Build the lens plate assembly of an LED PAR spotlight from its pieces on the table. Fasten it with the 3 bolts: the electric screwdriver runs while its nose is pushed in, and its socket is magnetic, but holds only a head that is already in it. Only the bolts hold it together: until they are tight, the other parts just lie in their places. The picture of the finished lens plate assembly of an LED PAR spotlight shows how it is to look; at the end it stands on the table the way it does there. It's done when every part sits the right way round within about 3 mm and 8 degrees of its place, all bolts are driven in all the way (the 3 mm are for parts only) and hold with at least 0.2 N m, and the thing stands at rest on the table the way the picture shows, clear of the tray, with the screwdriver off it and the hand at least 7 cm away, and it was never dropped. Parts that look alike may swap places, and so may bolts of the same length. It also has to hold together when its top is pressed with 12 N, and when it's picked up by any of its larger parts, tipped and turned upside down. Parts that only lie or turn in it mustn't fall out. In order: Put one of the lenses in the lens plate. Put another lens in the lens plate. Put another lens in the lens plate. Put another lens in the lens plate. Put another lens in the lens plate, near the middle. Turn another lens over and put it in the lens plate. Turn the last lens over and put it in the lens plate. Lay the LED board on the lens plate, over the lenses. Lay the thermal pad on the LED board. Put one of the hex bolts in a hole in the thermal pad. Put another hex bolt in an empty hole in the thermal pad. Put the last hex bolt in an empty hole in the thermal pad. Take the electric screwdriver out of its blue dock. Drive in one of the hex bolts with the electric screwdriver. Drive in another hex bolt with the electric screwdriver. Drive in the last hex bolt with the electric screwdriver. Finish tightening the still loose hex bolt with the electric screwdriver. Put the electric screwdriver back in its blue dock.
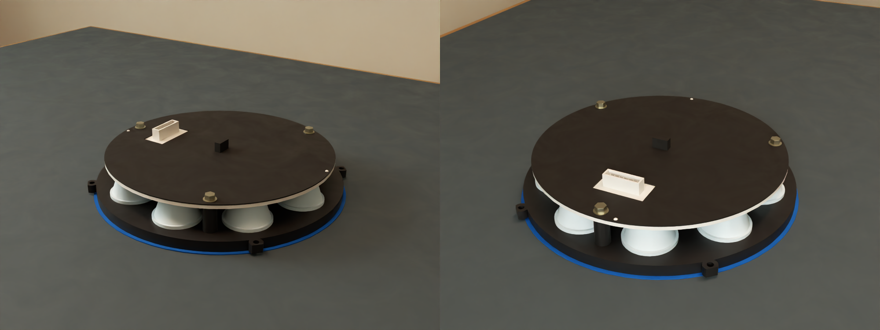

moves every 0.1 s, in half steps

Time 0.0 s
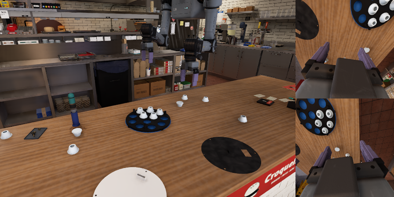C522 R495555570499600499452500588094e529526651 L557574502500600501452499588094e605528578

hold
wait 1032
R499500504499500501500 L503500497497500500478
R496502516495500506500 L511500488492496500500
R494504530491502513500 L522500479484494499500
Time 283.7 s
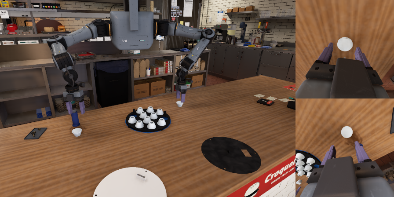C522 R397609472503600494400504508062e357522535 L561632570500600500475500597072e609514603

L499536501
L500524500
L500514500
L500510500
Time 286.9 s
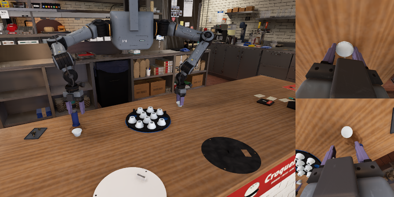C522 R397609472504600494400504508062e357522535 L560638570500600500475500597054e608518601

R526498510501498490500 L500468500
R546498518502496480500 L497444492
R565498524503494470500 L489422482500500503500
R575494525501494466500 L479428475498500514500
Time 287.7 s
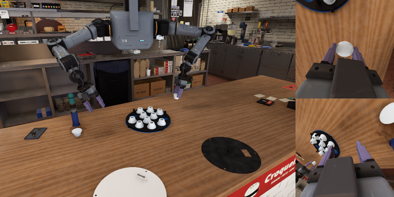C522 R426607483546589499411546501071e353527541 L551618560473596495475498597054e611510610

R578488528504494463500 L457482452490502537500
R578490530503494464500 L457482455492500536500
R578490533503494464500 L457482455492500536500
R578488530501494463500 L457482452490500537500
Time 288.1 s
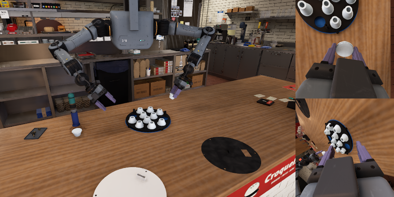C522 R444605490568573504427568499071e353532544 L541614550448585489476498597054e611511610

R578488530501494463500 L457482452489500536500
R577486532503492464500 L460480452490500534500
R575486531503492464500 L460480452492500536500
R575488528503494464500 L458480451492500536500
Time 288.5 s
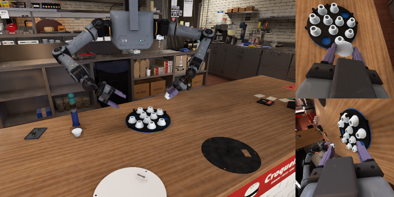C522 R460602496585552509448585497071e356540546 L532609539427567484477499597054e610515606

R575490528503494464500e526536504 L458480454492500536500e487522472
R574490529503494464500 L458480457492500536500
R574490529503494464500 L458478457490500537500
R572488531504494466500 L460478458490500537500
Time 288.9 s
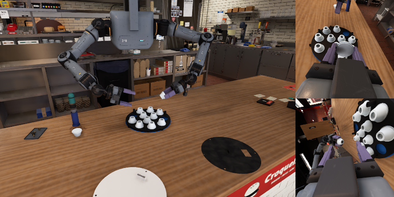C522 R477600503595528515472596497071e363548547 L523605530412543481478499598054e606521600

R572486528503494464500 L463478458492500536500
R568486524503494464500 L463476455492500536500
R563488523503494467500 L463476455492500536500
R559492521503496476500 L464478459492500533500
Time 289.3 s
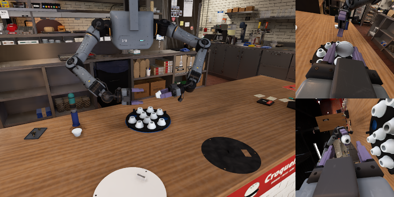C522 R491597508598503520497600499071e374557547 L515600520404517480479499598054e601531594

R560496520 L469480463491500530500
R553498516500500497500 L477484471494498524500
R540500509 L485490481495498517500
R523502505 L491496489499500510500
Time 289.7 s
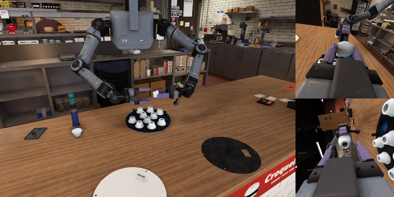C522 R502597511598500520500600499071e382561547 L510597515402501479479500598054e594541592

L497498494499500504500
hold
hold
hold
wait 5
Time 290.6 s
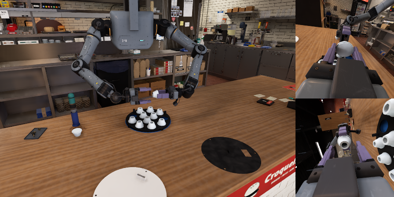C522 R502597511598500520500600499071e383561547 L510597514402500479479500598054e594542591

R504500501
R520500505501500499500
R534498510
R539498511e521502495
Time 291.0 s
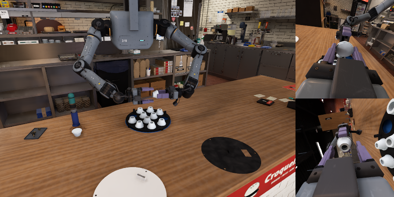C522 R507596513598499520501600499071e385563547 L510597514402500479479500598054e594542591

R530500509
R519500503
R511498502
R511498502
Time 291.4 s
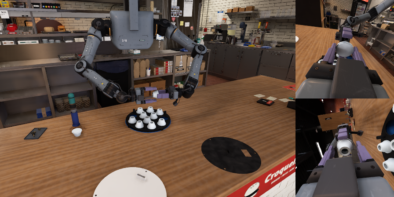C522 R511596514598499520501600499071e388563546 L510597514402500479479500598054e593542591

R510500501
R506500500
hold
R500500500500500500466
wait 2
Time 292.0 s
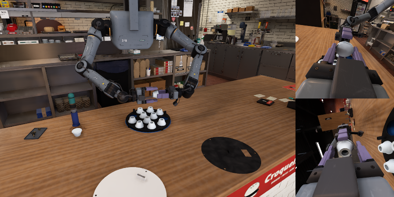C522 R512596514598499520501600499071e389563546 L510597514402500479479500598054e593542591

hold
hold
hold
hold
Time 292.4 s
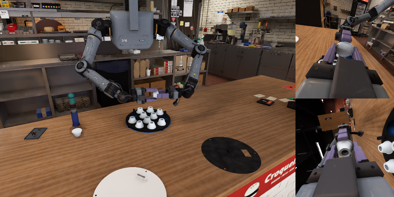C522 R512596514598499520501600499053e389563546 L510597514402500479479500598054e593542591

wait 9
L500500500500500500518
hold
hold
hold
hold
hold
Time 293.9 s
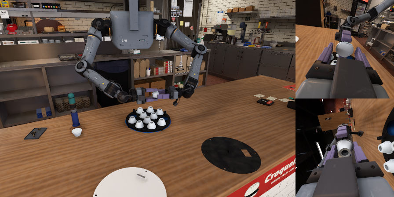C522 R512596514598499520501600499053e389563546 L510597514402500479479500598072e593542591

hold
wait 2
R486500498 L513500504
R464502495 L531500507
R457504496493494502500 L560500509500498500500
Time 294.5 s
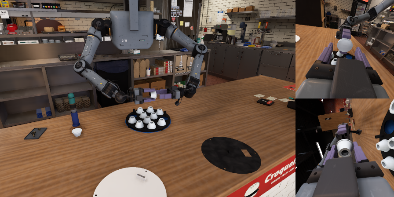C522 R509597513598500520500600499053e387562547 L513597515402500479479500598072e594541592

R463506502485486505500 L585500510500496500500
R475508504478480507500 L602502507500490500500
R482510508476476508500 L606506499500482500500
R483514509475476510500 L603508494500476500500
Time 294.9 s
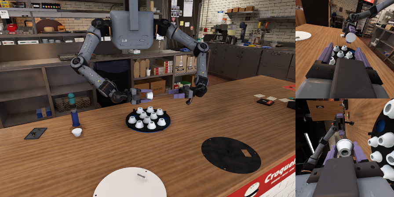C522 R502598514594508532497599484053e385556540 L534598516404500471471500596072e599539600

R483514509475476510500 L603508491500476500500
R483514509473476508500 L604508490500476500500
R483514509473476508500 L607508489500474500500
R483514509474476511500 L606508491501474501500
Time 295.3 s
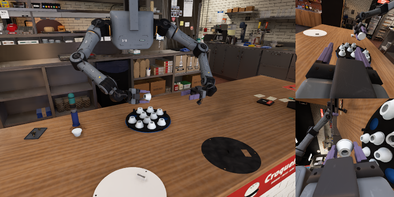C522 R498602517585524547495592462053e388547532 L560600514413500451451500587072e601540609

R483514509474476511500 L604508490500476500500
R483514509473476508500 L597508488499476501500
R483514506473476508500 L590508490499478501500
R482514508474476511500 L572508495500482500500
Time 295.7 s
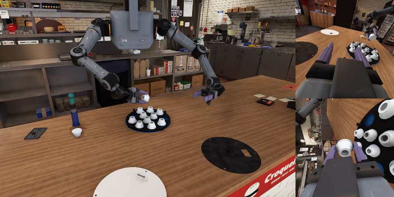C522 R495605519574540555498582443053e392539526 L581601512422500438438500578072e599544612

R482514505474476511500 L551504495500488500500
R483514506475476510500 L528500496500494500500
R483514506473476508500
R482512505473476508500
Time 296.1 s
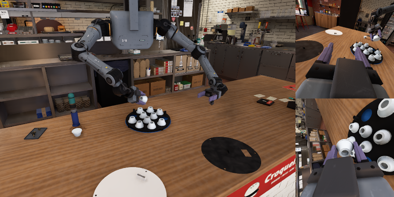C522 R491608520560556557504569428053e395532522 L586601512424500435435500576072e599545612

R480512504474476511500
R482514502474478511500e515464484
R483514504473478508500
R482512505473476508500
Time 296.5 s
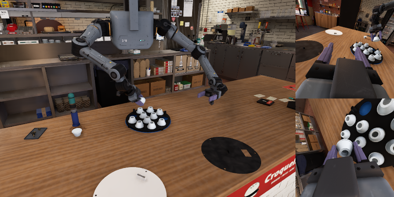C522 R487611521546571554514554417053e398524519 L586601512424500435435500576072e599545612

R480512504475476510500
R480514504475476510500
R482514505472476510500
R482512502472478510500
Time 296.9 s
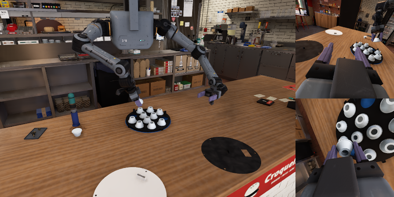C522 R483614522531584545526538411053e401519517 L586601512424500435435500576072e599545612

R483512501475478510500
R483512501475476510500
R486512501473476508500
R484512499472476510500
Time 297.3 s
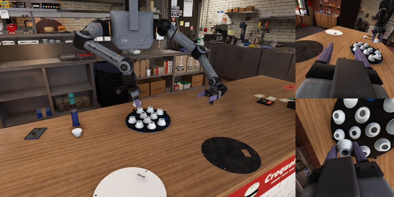C522 R479617523520592534538524411053e404515516 L586601512424500435435500576072e599545612

R486510498474476511500
R487510499475476510500e525478496
R489510498473478508500
R489510498473478508500
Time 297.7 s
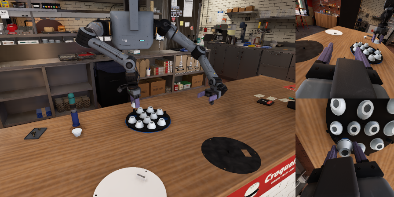C522 R476619522507599514554508416053e409511515 L586601512424500435435500576072e599545612

R489512498475476510500
R487522499479482508500
R482534502486488503500
R483540504493494502500
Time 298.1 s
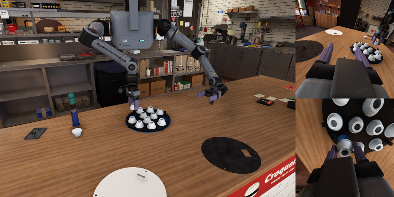C522 R473625522502600502564500423053e413511515 L586601512424500435435500576072e599545612

R490538502
R500524500
R501510501
hold
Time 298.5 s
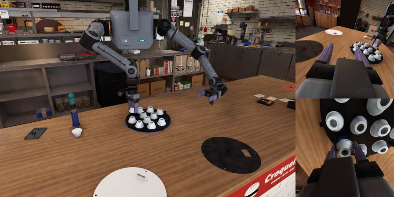C522 R472630523502600501564500423053e414515516 L586601512424500435435500576072e599545612

R499500499
hold
hold
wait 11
R500508500503500497500
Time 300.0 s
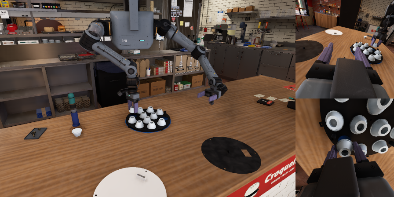C522 R472630522502600501564500423053e413515516 L586601512424500435435500576072e599545612

R501520501505500494500
R500528503508500491500e487514502
R500530503509500490500
R499524501507500493500
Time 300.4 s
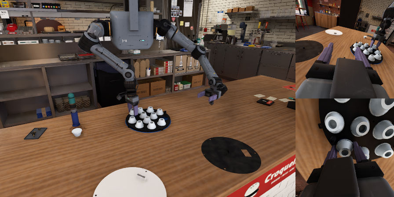C522 R472634523506600506564500423053e411518516 L586601512424500435435500576072e599545613

R499516501504500496500
R500510500
R499506499
R499504499
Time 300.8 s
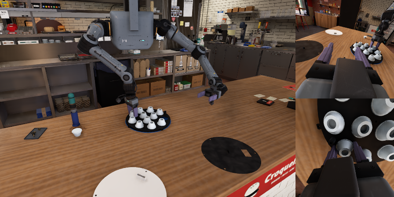C522 R472638523509599508564501423053e410520517 L586601512424500435435500576072e599545613

R500504500
R500504500
R499502499499500501500
R497500497
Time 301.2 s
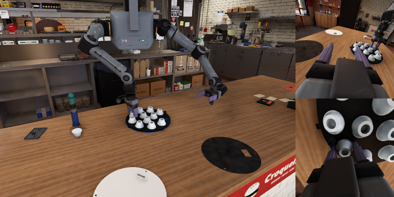C522 R472639523509599508564500423053e410521517 L586601512424500435435500576072e599545612

R496500496499500501500
R496500496497500503500
R496502496495500506500
R496502496493500507500
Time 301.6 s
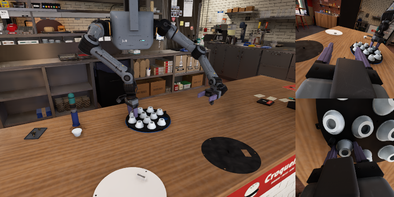C522 R472639523507600507564500423053e411520517 L586601512424500435435500576072e599545613

R496504496492500509500e516508504
R496504496492500509500e509514505
R496504496495500506515
R496504496497500503508
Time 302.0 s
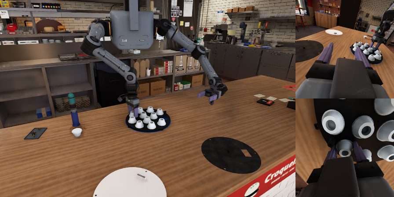C522 R472639523502600503564501424053e414522517 L586601512424500435435500576072e599545612

hold
hold
hold
R500500503
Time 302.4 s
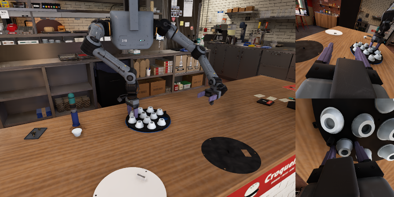C522 R471639522502600502564501423061e414522517 L586601512424500435435500576072e599545612

hold
hold
hold
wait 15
R501498501
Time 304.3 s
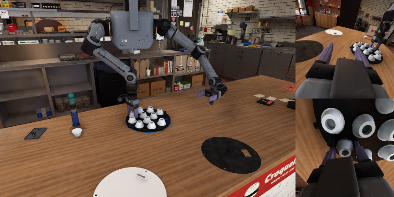C522 R471639523501600502564501423061e414522517 L586601512424500435435500576072e599545612

R504496501499500501500
hold
hold
R500500500
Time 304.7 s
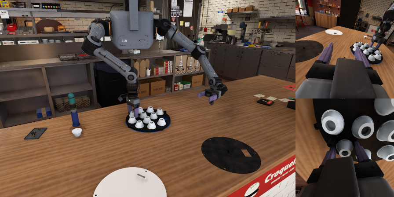C522 R472639523501600501564500424061e415522517 L586601512424500435435500576072e599545612

R500500500499500499476
hold
hold
hold
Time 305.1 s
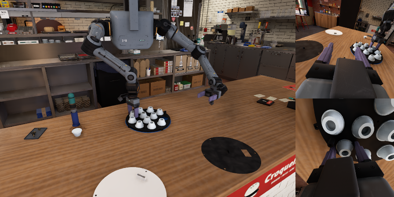C522 R472639523501600501564500424055e414522517 L586601512424500435435500576072e599545612

hold
hold
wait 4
R500496500
R501490501
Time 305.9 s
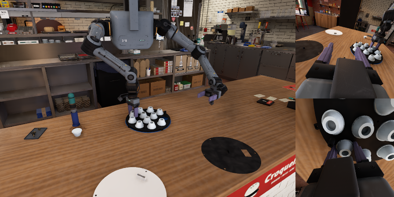C522 R472638523501600501564500424053e414522517 L586601512424500435435500576072e599545612

R501484501
R500484500
R500488500
hold
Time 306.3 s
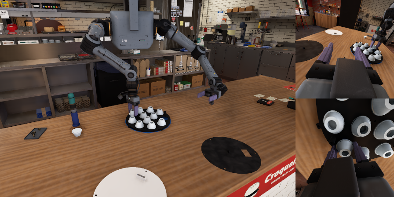C522 R472635523502600501564499424053e414520517 L586601512424500435435500576072e599545612

R500498500
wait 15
R500506500501500499500
R500512500503500497500
R497512500503500497500
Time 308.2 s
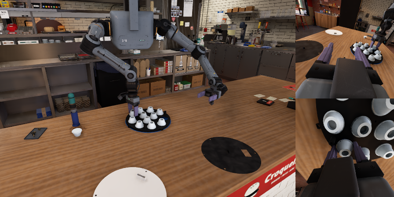C522 R472637523502600502565500424053e413521517 L586601512424500435435500576072e599545612

R499510499
R500506500
R500504500
R499504499
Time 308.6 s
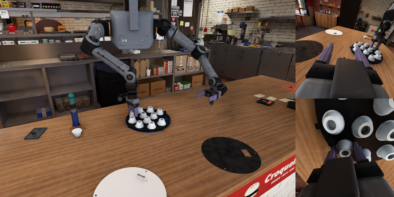C522 R472638523503600502564500424053e413522517 L586601512424500435435500576072e599545612

hold
R500502497
R498502496499500501500
hold
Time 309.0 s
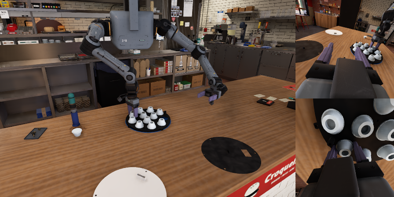C522 R472639522503600502565500424053e413522517 L586601512424500435435500576072e599545612

R497502497499500501500
R497502497497500503500
R499502499495502506500
R499502499493502507500
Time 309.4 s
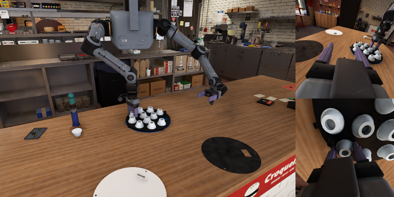C522 R472639522500600500564500423053e415523518 L586601512424500435435500576072e599545612

R499502499493500507500
R499502499495500506500
R499502499496500504514
R500502500497500503508
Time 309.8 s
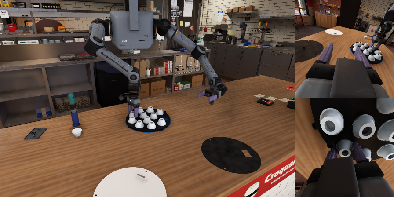C522 R472639522496600496564500423053e418523518 L586601512424500435435500576072e599545612

hold
hold
hold
hold
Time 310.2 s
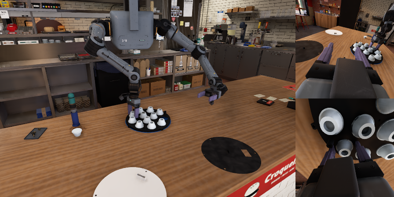C522 R471639522495600496564500423062e419523518 L586601512424500435435500576072e599545612

hold
hold
hold
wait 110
R501488499
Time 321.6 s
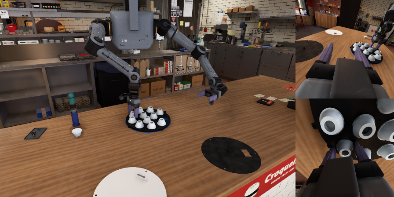C522 R471639522495600496564500423061e419523518 L586601512424500435435500576072e599545612

R503468500
R498438496
R488416492500500500510
R466424477500504500500
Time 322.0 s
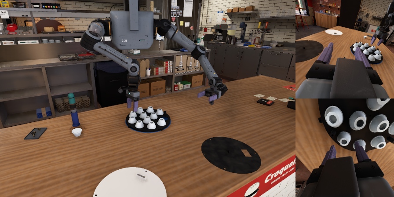C522 R471627522495600495564499423061e415515516 L586601512424500435435500576072e599545612

R439456460501512499500
R420482449503518497500e418474498
R412494445503518497500
R414500443501518499500
